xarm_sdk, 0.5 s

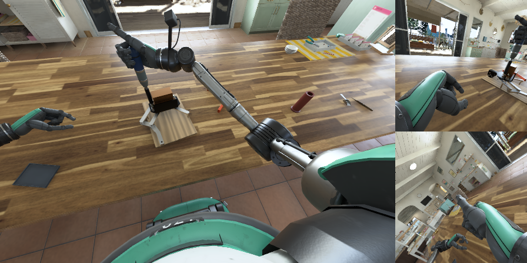R 571 125 295, -27 96 -6, 96 27 2, 0, tips 65 95 80, 22 36 66, 5 37 71, -11 33 68, -29 46 76. L 556 380 73, 1 -80 -59, -94 19 -27, 7, tips 14 -31 124, 15 -63 125, 7 -44 74, -10 -40 66, -21 -39 59. Base. Head -14 49. Camera 135 -19 505, 52 -16 -84, -24 -97 3
right.set_servo_cartesian([571.1, 125.5, 295.4, 159.0, -86.5, 126.8])
right.set_gripper_position(0)
right.move_thumb(65.3, 95.3, 80.0)
right.move_index(22.2, 36.3, 65.9)
right.move_middle(5.2, 37.0, 71.2)
right.move_ring(-11.0, 32.6, 67.9)
right.move_little(-28.7, 46.2, 75.9)
left.set_servo_cartesian([555.9, 379.5, 73.3, -155.4, -49.1, -120.4])
left.set_gripper_position(62)
left.move_thumb(14.5, -31.2, 124.2)
left.move_index(15.4, -62.9, 125.1)
left.move_middle(6.7, -43.5, 73.8)
left.move_ring(-9.8, -40.3, 65.9)
left.move_little(-21.2, -38.8, 59.3)
base.move(0.0, 0.0, 0.0)
head.move(-14.0, 48.9)

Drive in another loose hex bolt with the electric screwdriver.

right.set_servo_cartesian([572.1, 125.9, 287.5, 164.3, -86.7, 121.5])
right.move_thumb(64.1, 95.9, 80.1)
right.move_index(22.1, 38.4, 62.3)
right.move_middle(5.2, 39.2, 66.3)
right.move_ring(-11.4, 34.9, 63.5)
right.move_little(-28.7, 45.9, 74.6)
left.set_servo_cartesian([556.4, 379.5, 73.2, -155.5, -49.1, -120.4])
left.set_gripper_position(63)
left.move_thumb(14.6, -31.0, 124.3)
left.move_index(15.4, -62.7, 125.0)
left.move_middle(6.7, -43.6, 73.7)
left.move_little(-20.7, -39.0, 58.6)
